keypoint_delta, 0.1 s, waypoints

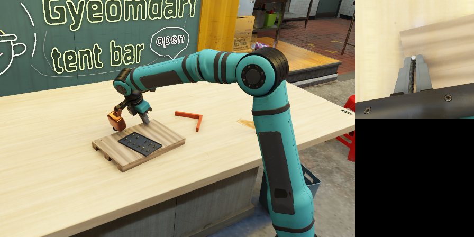R -92 679 1235, 32 90 30, 69 0 -73, 6. Base. Camera 725, 3 47 88, 100 -7 0

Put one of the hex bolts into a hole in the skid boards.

R501502500503500495494500504 B500499500
